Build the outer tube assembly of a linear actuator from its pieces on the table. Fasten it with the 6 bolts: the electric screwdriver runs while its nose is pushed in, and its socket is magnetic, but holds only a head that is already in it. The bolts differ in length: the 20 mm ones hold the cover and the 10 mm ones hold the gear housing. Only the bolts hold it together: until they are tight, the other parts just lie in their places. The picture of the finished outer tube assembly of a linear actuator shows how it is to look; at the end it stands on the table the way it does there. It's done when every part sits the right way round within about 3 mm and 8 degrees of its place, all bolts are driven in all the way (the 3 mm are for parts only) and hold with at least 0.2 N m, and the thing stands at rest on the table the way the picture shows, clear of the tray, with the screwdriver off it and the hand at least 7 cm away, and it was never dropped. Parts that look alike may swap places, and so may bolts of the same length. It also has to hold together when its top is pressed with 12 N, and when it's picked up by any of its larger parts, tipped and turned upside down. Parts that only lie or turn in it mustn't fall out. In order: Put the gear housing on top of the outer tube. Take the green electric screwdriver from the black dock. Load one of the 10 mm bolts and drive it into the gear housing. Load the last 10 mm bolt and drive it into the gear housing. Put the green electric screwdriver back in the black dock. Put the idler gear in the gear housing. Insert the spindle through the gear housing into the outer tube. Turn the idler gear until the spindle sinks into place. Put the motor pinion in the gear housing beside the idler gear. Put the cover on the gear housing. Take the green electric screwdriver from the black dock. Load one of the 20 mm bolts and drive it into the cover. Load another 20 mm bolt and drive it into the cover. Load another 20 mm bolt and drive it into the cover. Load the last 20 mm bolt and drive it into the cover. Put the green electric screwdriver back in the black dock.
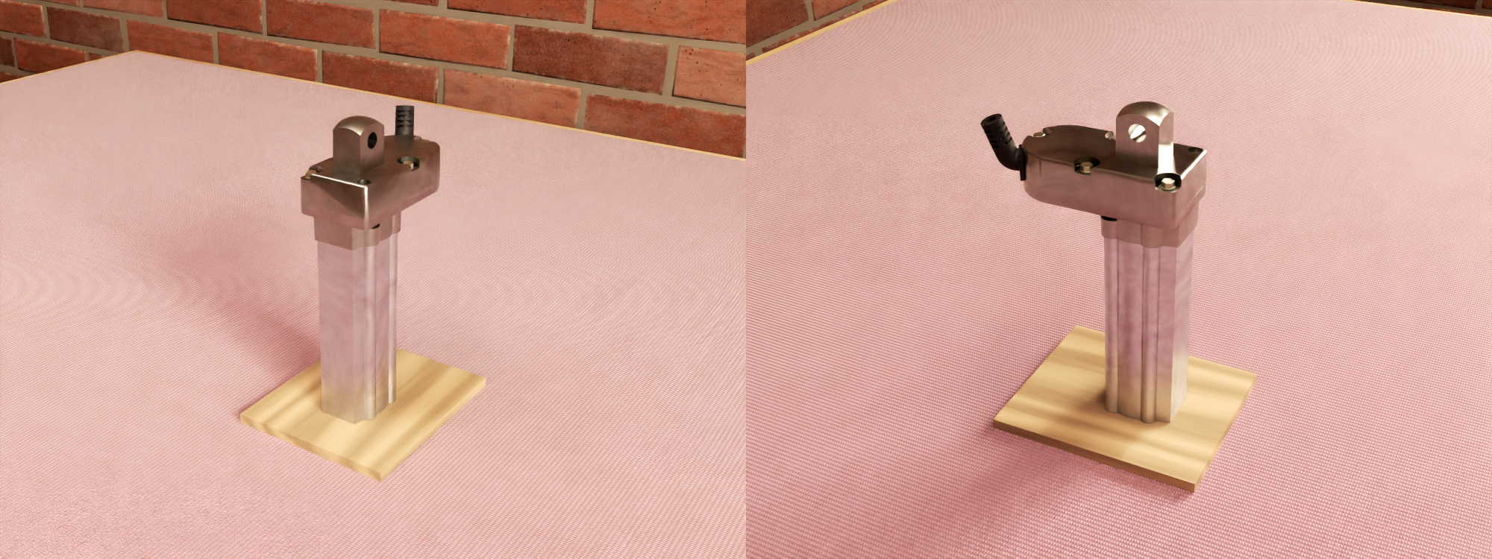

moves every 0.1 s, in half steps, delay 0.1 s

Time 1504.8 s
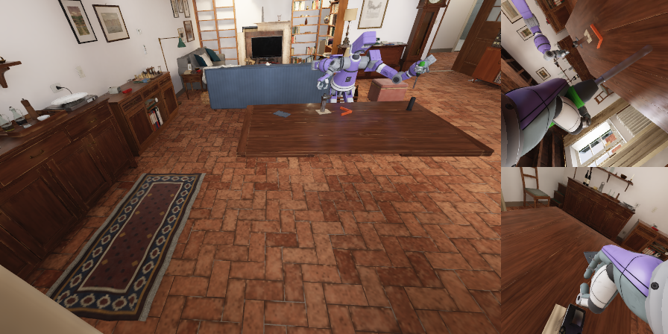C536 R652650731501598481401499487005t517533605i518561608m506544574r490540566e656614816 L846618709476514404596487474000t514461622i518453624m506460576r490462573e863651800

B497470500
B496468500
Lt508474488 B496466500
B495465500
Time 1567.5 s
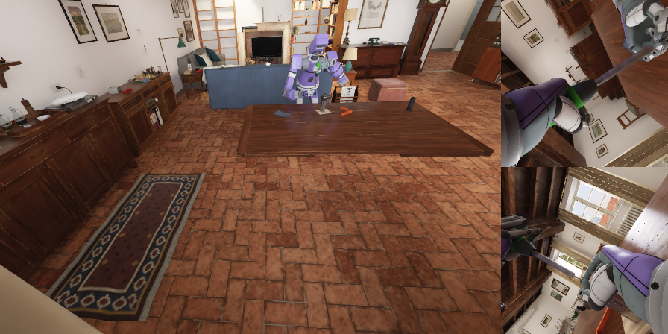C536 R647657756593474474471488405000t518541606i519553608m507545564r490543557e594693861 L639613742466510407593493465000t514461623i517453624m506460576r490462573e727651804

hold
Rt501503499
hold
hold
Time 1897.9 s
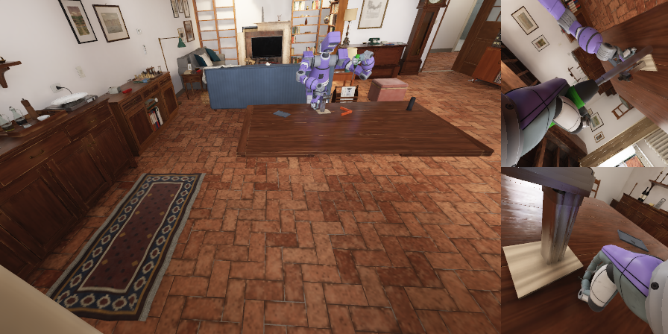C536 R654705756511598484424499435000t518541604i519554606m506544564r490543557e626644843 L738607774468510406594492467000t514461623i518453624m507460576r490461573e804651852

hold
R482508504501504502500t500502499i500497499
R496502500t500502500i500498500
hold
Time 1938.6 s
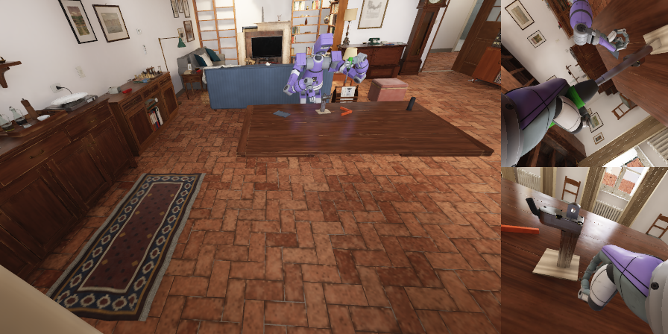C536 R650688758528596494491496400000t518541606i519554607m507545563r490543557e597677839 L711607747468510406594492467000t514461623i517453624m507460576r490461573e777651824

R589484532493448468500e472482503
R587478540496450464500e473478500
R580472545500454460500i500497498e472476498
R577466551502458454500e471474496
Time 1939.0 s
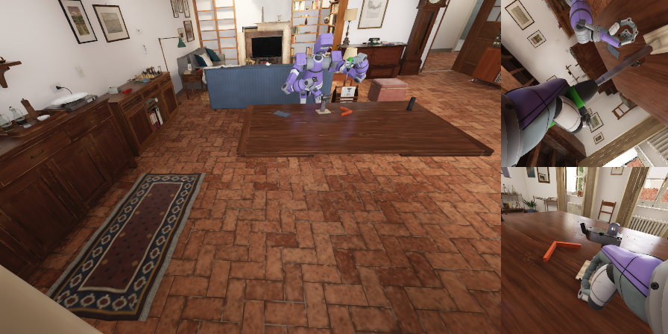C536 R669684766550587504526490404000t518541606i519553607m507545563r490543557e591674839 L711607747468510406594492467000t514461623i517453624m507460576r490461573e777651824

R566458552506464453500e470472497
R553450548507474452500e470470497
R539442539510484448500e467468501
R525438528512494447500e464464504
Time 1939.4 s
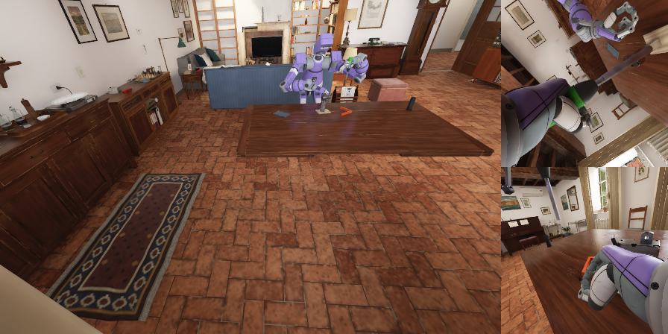C536 R683674777573565522543482411000t518541606i519553607m507545563r490543557e585668838 L711607747468510406594492467000t514461623i517453624m507460576r490461573e777651824

R506444508510506453500e463462507
R492454493508516458500e463462507
R482468482506520468500e470470508
R478476478505520473500e478478509
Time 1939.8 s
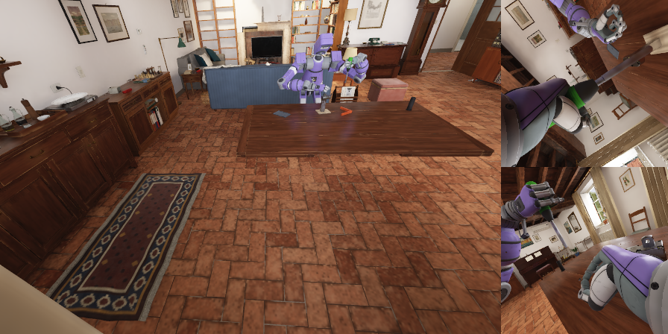C536 R685662778591537520530476408000t518541606i519553607m507545563r490543557e578660839 L711607747468510406594492467000t514461623i517453624m507460576r490461573e777651824

R478486478502518481500
R480494481502516486500e492502511
R484496486501512488500
R489498492499508494500
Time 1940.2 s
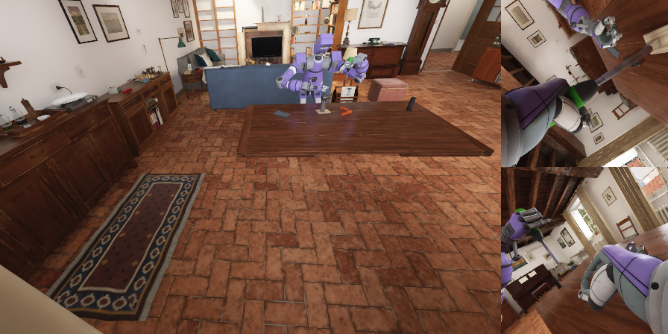C536 R680659773597524509515474405000t518541606i519553607m507545563r490543557e574657841 L711607747468510406594492467000t514461623i517453624m507460576r490461573e777651824

R496500496
hold
hold
hold
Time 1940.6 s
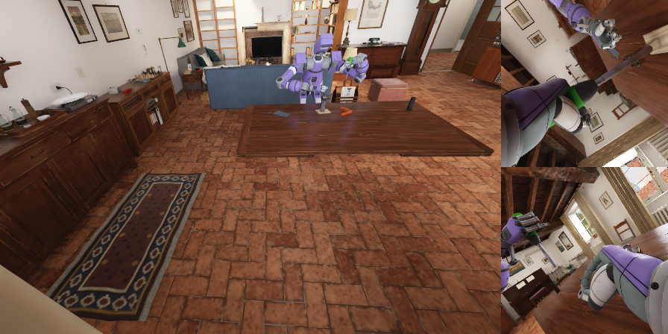C536 R679659772597523507513474404000t518541606i519553607m507545563r490543557e574658842 L711607747468510406594492467000t514460623i517453624m507460576r490461573e777651824

hold
hold
hold
hold
Li505526486
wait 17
Lt509475489
hold
hold
hold
hold
R494498496503504496500 L487496500
R485498492505508493500 L469492500
R475498486507512488500 L442484500
R465498479509518482500 L421478499
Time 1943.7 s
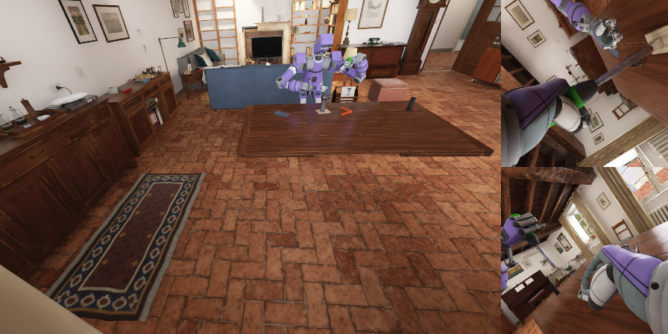C536 R678658771598520504509475404000t518541606i519553607m507545563r490543557e574658842 L708607746468510406594492467000t514461623i518453624m507460576r490461573e776650822

R461498475512522479500 L410476498
R458498474514524478500 L403476499
R458498474514526478500e496512520 L403474497
R457496472511526477500e500514518 L401472498
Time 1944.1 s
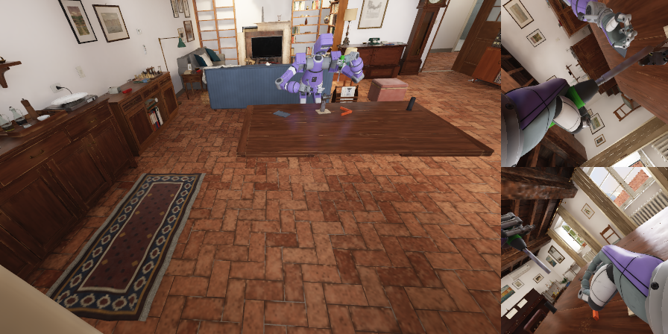C536 R670657765599506491492483402000t518541606i519553607m507545563r490543557e573661847 L689602745468510406594492467000t514461623i518453624m507460576r490461573e765647813

R460498473511524477500 L399472499
R463496474512522479500 L399474499
R470498479510518484500t501503498 L405476498
R478498486507514488500 L412478499
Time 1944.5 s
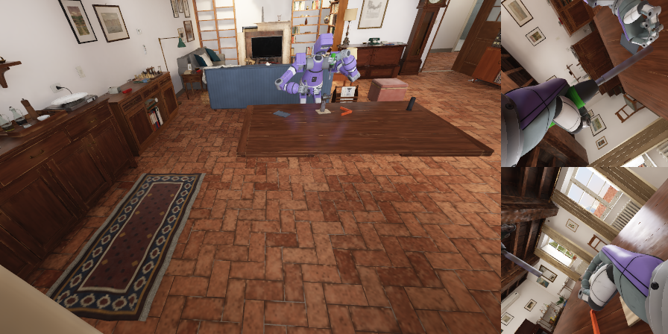C536 R662656760597493475475493403000t518541606i519553607m507545563r490543557e572663850 L670597745468510406594492467000t514461623i518453624m507460576r490461573e750641804

R488500493 L428480500
L446484500
L473492500
L491496500
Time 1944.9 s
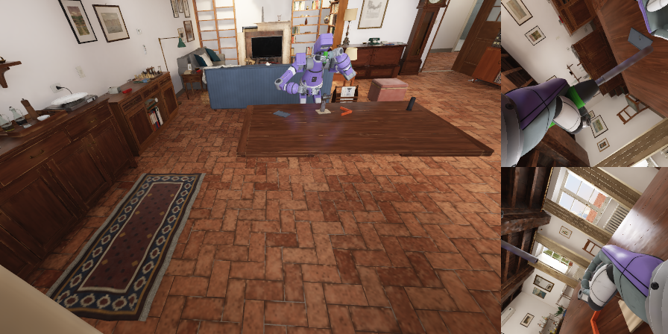C536 R658656756594487467467500406000t519541606i519553607m507545563r490543557e572664850 L652593744468510406594492467000t514461623i518453624m507460576r490461573e737635800

Rt500503498 L500498500
hold
hold
hold
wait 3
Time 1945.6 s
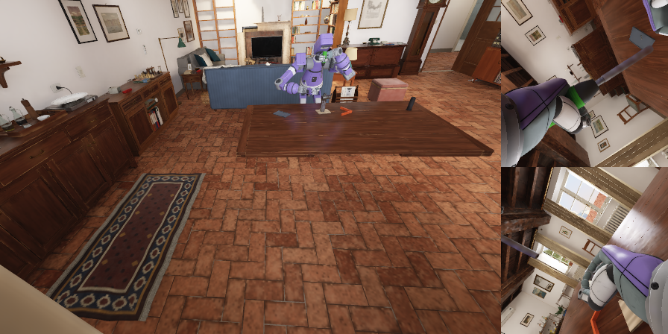C536 R658656757594487467467500406000t519541606i519553607m507545563r490543557e572663850 L651592744468509406594493467000t514461623i518453624m507460576r490461573e736635799

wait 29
Lt508474489
hold
Lt508474488
hold
hold
L500500500
L500510500
L499522498
L498540496502500499500
L496556497
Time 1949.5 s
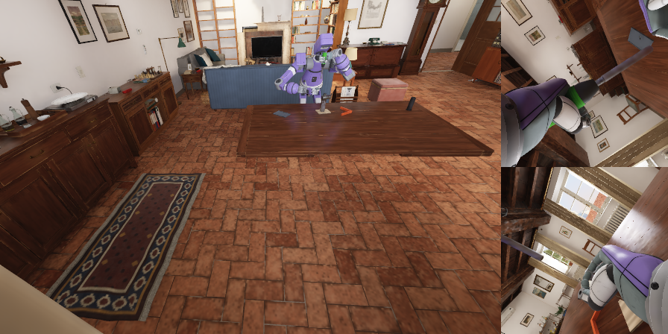C536 R658656757594487467467500406000t519541606i519553607m507545563r490543557e572663850 L651596743468510406594493467000t514461623i518453624m507460576r490461573e737637800

L497562499502500499500
L499564498503500496500
L499552498
L499536498
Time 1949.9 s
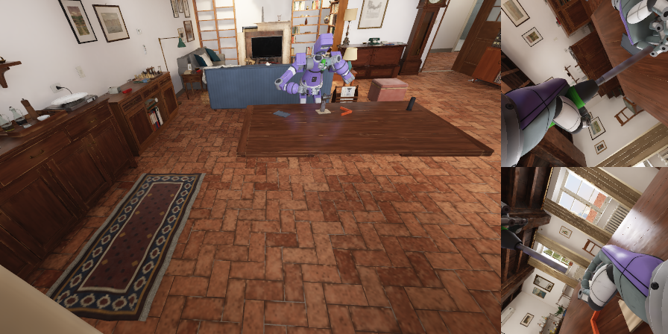C536 R658656757594487467467500406000t519541606i519553607m507545563r490543557e572663850 L650609743468511406594491467000t514461623i518453624m507460576r490461573e739645802

L498520501
hold
hold
hold
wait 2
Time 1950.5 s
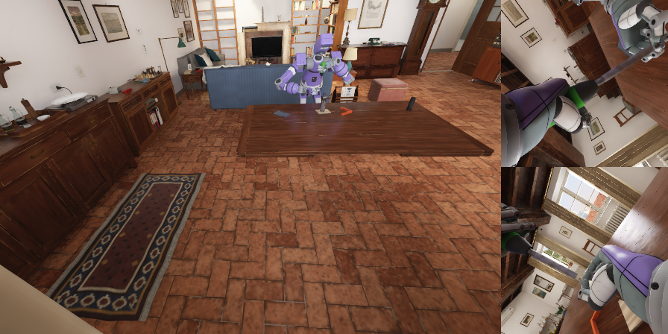C536 R658656757594487467467500406000t519541606i519553607m507545563r490543557e572663850 L650613743468511406594491467000t514461623i518453624m507460576r490461573e740649804

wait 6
Rt499503498
hold
hold
hold
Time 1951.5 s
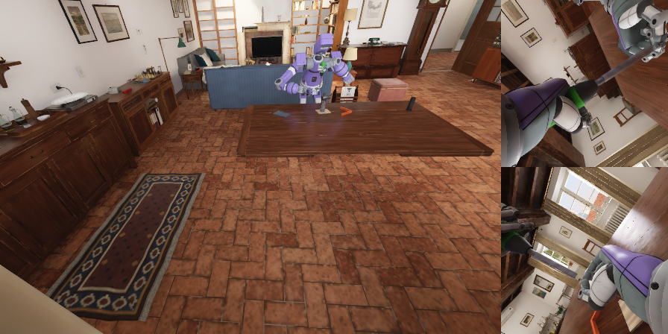C536 R658656757594487467467500406000t518541605i519553607m507545563r490543557e572663850 L650613743468511406594491467000t514461623i518453624m507460576r490461573e740648803

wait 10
Rt501504498
hold
hold
hold
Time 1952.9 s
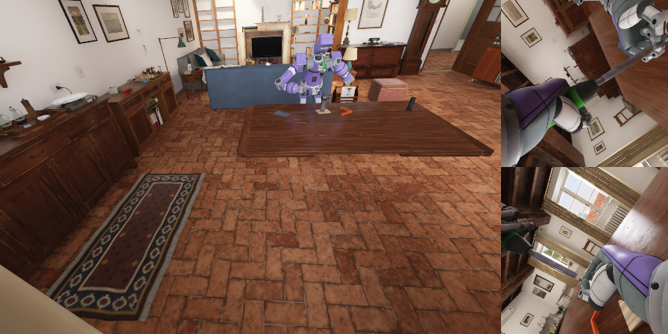C536 R658656757594487467467500406000t518541605i519553607m507545563r490543557e572663850 L650613743468511406594491467000t514461623i518453624m507460576r490461573e740648803

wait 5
Ri500497499
hold
hold
hold
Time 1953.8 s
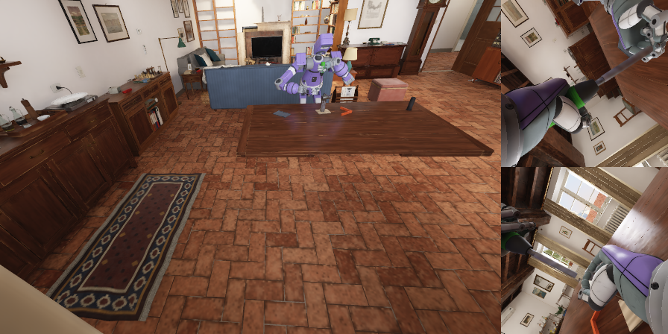C536 R658656757594487467467500406000t518541606i519553607m507545563r490543557e572663850 L650613743468511406594491467000t514461623i518453624m507460576r490461573e740648803

hold
Li505524486
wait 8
Li505524487
hold
hold
Li505525486
hold
hold
hold
hold
hold
hold
hold
R501498502
R503496501496496497500 L500498500502506499500
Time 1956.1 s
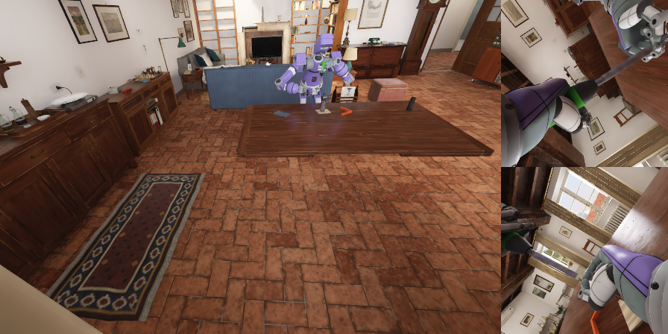C536 R658656757594487467467500406000t518541606i519553607m507545563r490543557e572663850 L650613743468511406594491467000t514461623i518453624m507460576r490461573e740648803

R504496498491492495500 L501498502503510501500i505525486
R505500497488486493500 L499498503503514501500
R501502497487484491500e608620538 L498498501502516499500
R494508496489488492500 L498496501502514499500
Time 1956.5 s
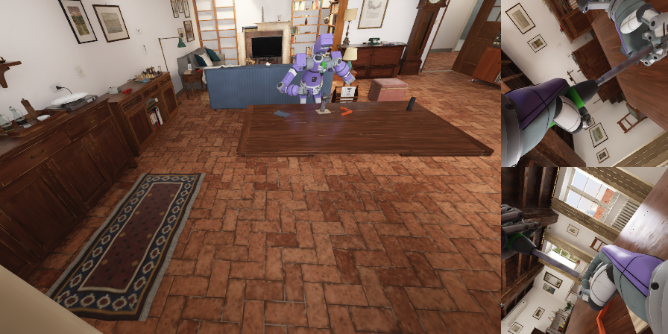C536 R659655757595482476474495403000t518541606i519553607m507545563r490543557e579674853 L649613743460511409591492459000t514461623i518453624m507460576r490461573e741648804

R495504498488490495500 L498496501502510499500
R497502499491494495500 L498498501500506500500
R500498500
hold
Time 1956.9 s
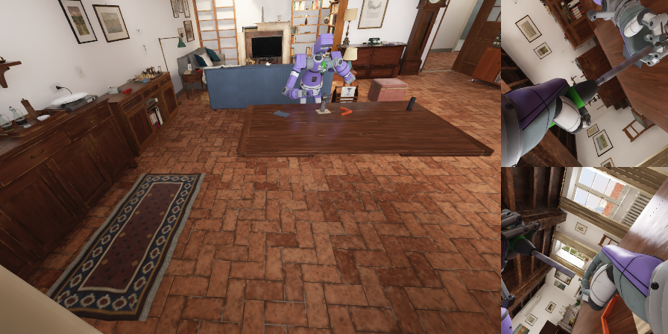C536 R658656756596477483480489403000t518541606i519553607m507545563r490543557e596688857 L649612743454511412588492454000t514461623i518453624m507460576r490461573e742647803

hold
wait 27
R500498500502500499500
R498496501503502496500
R496492502503502496500
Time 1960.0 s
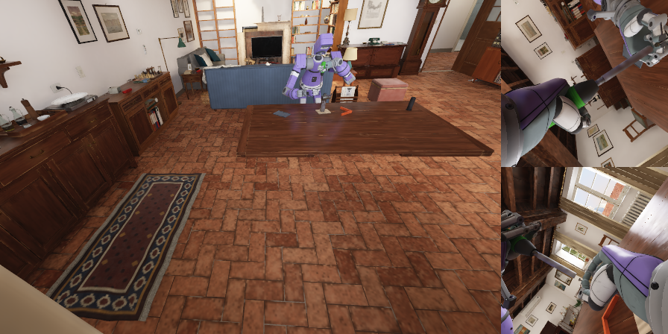C536 R659655756596477483480489403000t518541606i519553607m507545563r490543557e596688857 L649612743455511412588492454000t514461623i518453624m507460576r490461573e742647803

R498492501
hold
R500498500
R501498502
